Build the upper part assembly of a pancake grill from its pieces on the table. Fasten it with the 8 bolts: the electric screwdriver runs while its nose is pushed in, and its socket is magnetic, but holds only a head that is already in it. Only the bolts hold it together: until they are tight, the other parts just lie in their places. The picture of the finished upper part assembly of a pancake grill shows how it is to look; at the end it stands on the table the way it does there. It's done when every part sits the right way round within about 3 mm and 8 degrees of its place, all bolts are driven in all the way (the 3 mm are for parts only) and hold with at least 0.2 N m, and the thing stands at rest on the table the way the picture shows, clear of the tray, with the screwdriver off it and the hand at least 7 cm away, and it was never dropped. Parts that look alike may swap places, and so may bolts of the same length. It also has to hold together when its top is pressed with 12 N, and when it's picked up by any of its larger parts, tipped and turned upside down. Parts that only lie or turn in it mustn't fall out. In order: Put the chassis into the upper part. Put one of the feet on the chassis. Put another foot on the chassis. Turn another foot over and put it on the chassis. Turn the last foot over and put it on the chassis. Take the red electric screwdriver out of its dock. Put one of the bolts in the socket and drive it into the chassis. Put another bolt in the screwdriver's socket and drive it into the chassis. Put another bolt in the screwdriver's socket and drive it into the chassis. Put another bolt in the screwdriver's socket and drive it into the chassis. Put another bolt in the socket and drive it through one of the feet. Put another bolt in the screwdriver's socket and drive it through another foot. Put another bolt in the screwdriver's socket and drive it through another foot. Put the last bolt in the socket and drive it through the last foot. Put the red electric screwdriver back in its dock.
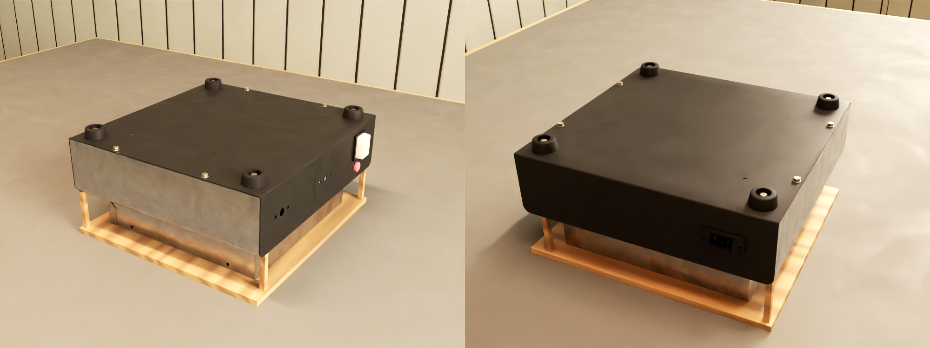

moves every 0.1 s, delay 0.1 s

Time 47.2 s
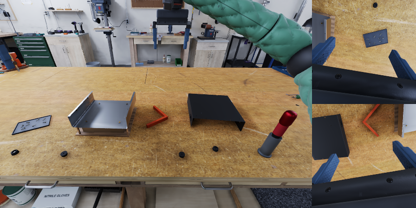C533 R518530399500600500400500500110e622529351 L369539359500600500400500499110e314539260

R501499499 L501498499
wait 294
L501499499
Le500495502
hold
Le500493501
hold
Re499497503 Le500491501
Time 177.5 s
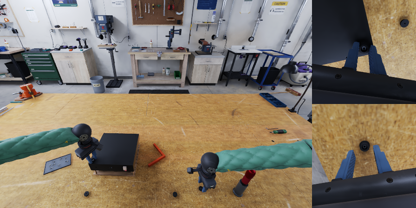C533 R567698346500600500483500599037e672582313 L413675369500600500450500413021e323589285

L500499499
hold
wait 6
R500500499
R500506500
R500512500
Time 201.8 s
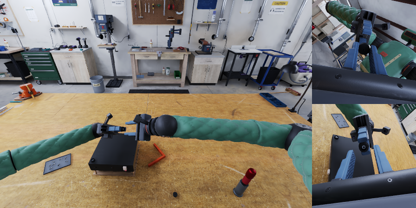C533 R468614370418543538502436577038e638598339 L463617372583459462444436448022e339613297

hold
hold
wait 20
R497501500e495499504
R492505502
R489506504
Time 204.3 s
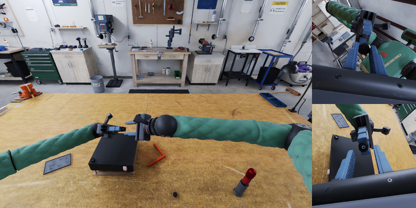C533 R467615370418543538502436577038e638598339 L463617372583459462444436448022e339613297

R489505504
R493503502
R497500500
hold
R502498498500500500462
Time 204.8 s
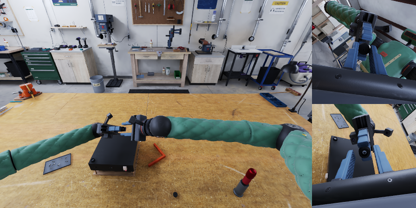C533 R463617372418543538502436577038e633600341 L463617372583459462444436448022e339613297

hold
hold
R500499499
hold
hold
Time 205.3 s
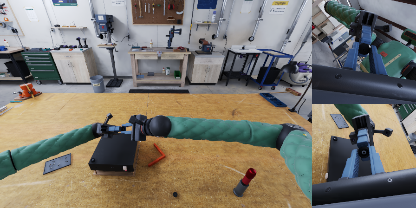C533 R463617372418543538502436577021e633600341 L463617372583459462444436448022e339613297

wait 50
L502498499499500500516
hold
L501498499500500500500
hold
R502498499
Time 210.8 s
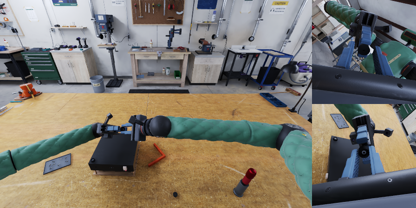C533 R463617372418543538502436577021e633600341 L463617372583458462444436448038e339613297

R506500496499501498500 L499500500
R511503493496501495500e504483503 L496502501
R511514493491502489500 L494503502
R508528494486503483500 L493503502
R505539495482505478500e475470523 L490504504
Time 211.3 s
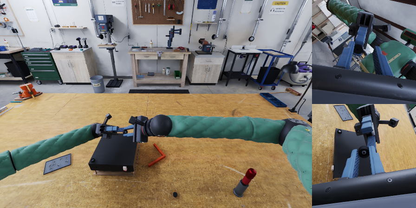C533 R466622370424555535497443582021e634595342 L461619373583459462444436448038e339613297

R504545495480507475500 L487506506
R504548495480508472500e456478527 L486507507
R504548495481509472500 L487506505
R505547496483509472500 L489504504
R505545495484509473500e446496520 L493502502
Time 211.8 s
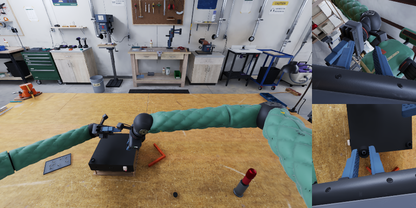C533 R468648368464592517491479597021e616584354 L454622377583458462444436448038e339613296

R505541495487508476500 L498500500
R505539496490507479500
R504533496494505486500
R502521498497502494500
R502510499
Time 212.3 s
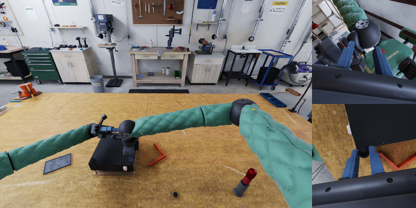C533 R471668366500600501500499600021e595584361 L453623377582458462444436448038e340613296

R501502499500500500500
hold
hold
hold
hold
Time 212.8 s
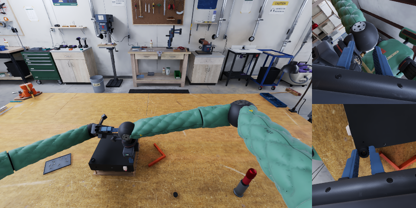C533 R470670367500600500500500600021e593586361 L453623377583458462444436448038e339613296

hold
L501498499
hold
hold
R501499499
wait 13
R499501499
R498503499
R497503499
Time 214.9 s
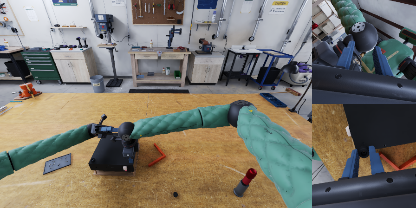C533 R470671367500600500500500600021e593586361 L452623377583458462444436448038e339613296

R497503499
R498503499
R498503499
R498504499
R498504499
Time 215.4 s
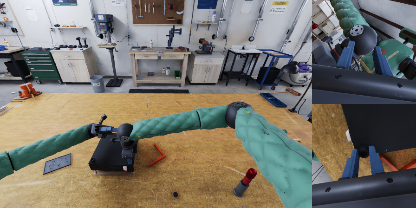C533 R468673367500600500500500600021e591588361 L452623377583458462444436448038e339613296

R500503500
R501502500
R501498499
hold
hold
hold
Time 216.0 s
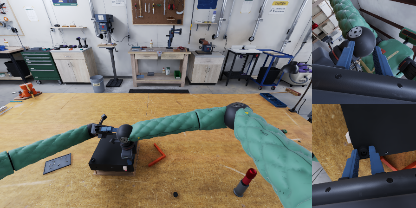C533 R468675367500600500500500600021e590589361 L452623377583458462444436448038e339613296

hold
hold
hold
R501499499
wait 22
R501498499500500500514
R501498499500500500511
hold
R501499499
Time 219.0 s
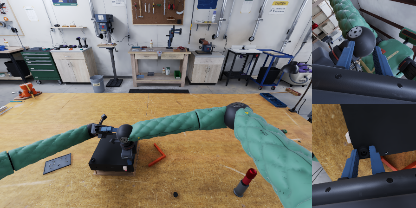C533 R468674367500600500500500600032e590589361 L452623377583458462444436448038e339613296

hold
hold
R501495499
R501488499
R505481497
R512476494500499500500
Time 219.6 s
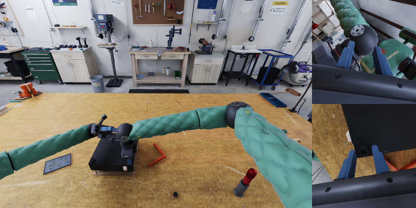C533 R468672367500600500500500600032e591588361 L453623377583458462444436448038e339613296

R524479488500498500500
R537487482500497500500
R545498478500496500505
R547505478500496500500
R547510477500497500503
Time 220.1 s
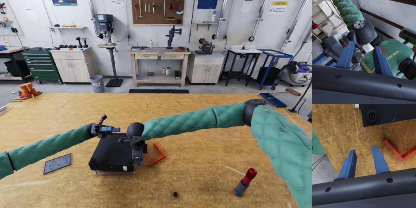C533 R484666359500600501494499600033e605583358 L453623377583459462444436448038e339613296

R545512477500497500500e537502485
R544513477500497500500
R544514477499497499500
R544516477499497499500
R544519478500497500500
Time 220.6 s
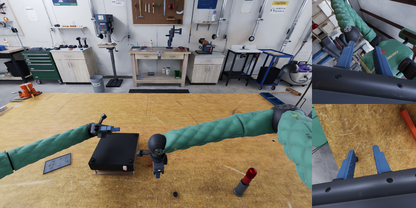C533 R508672348500600500489500599035e627583349 L452622377583458462444436448038e339613296

R542522479500497500500e534507477
R540526480500497500505
R533530484500497500500
R524535488
R514533493500498500497e503514493
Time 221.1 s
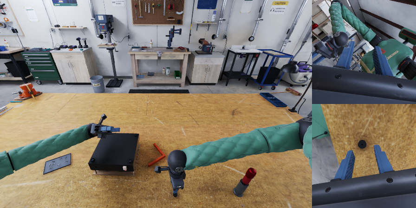C533 R528687338500600500483500599040e645589337 L452622378583459462444436448038e338613296

R506526497
R501515499
R501506499
hold
hold
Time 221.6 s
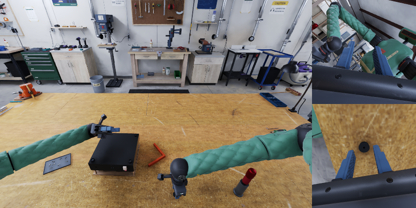C533 R530697337500600500482500598037e646594334 L452623377582458462444436448038e339613296

hold
hold
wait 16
R501500499
R500504499
R499510499
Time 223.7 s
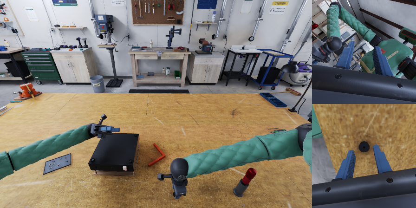C533 R530698337500600500482500598037e646594334 L452623378583458462444436448038e338613296

R499512499
R500511500
R501506500
hold
hold
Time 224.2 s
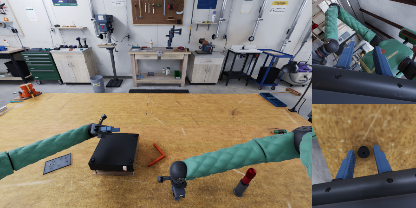C533 R530703337500600500482500598037e645597334 L452623377583458462444436448038e339613296

R500499498500500500463
hold
hold
hold
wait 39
R501494499 L502498498
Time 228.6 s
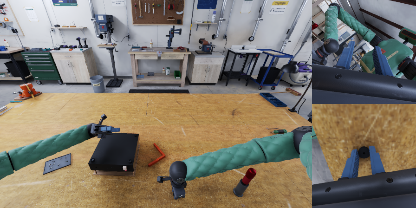C533 R530703337500600500482500598022e645598334 L452623378583458462444436448038e339613296

R501488499 L504497497
R499479501501500503500 L506496496
R495470503503499506500e509485497 L508495495
R489461506504499508500 L509494495
R483456510504498509500 L508495495
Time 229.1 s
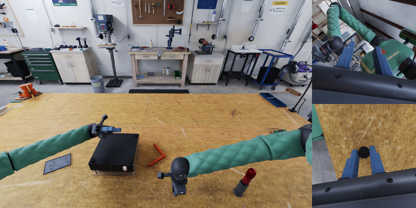C533 R528693338494600503481496598022e648594333 L454622376583458462444436448038e339614296

R477456512506498511500e505485501 L506496496
R472455515508498515500 L505496498
R469456516509497518500 L504497498
R469457515509497518500e505495498
R468457516509498516500
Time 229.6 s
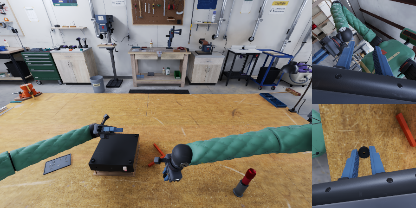C533 R514670346469594514480479596022e652587332 L457621375583458462444436448038e339614296

R467459516508498515500
R466459517508498514500
R467460517508498514500e491499507
R468460517508498514500
R468460517508498514500
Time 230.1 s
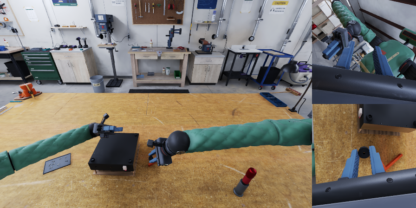C533 R495647355446580526485461591022e650584334 L456620375583458462444436448038e339613296

R467460517509498514500e488505508
R466459517510498515500
R465458518511498517500
R465459518512498519500e486526503
R466463517510499516500
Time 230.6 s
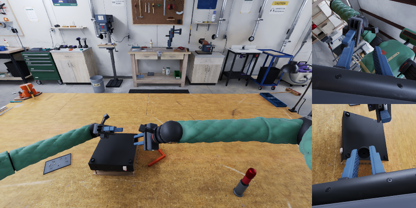C533 R477627365425557535495443582022e644589338 L457620375583458462444436448038e339613296

R468470516506500510500
R473482514503500505500e475505515
R479495510502500503500
R488502505
hold
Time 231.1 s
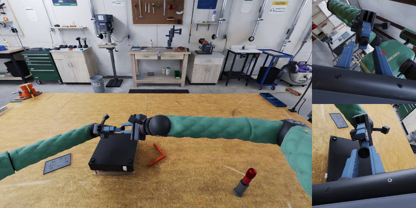C533 R462618373418543538502436577022e633596343 L457620375582458462444436448038e339613296

hold
hold
hold
hold
hold
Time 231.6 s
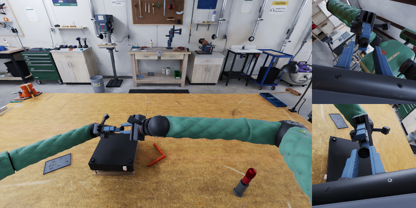C533 R461618373418543538503436577022e632598343 L457620375583458462444436448038e339613296

hold
hold
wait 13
L502498499
L506496497
L511493494
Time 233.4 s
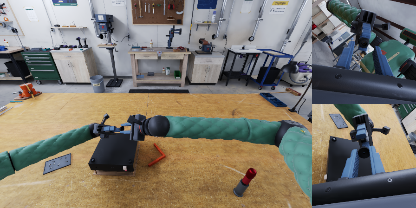C533 R462618373418543538503436577022e632598343 L457620375583458462444436448038e339613296

L513492493
L512493494
L507495496
hold
hold
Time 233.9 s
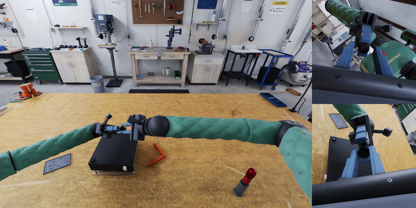C533 R461618373418543538503436577022e632598343 L462618373583458462444436448038e339614297

L501499499500500500462
hold
hold
hold
hold
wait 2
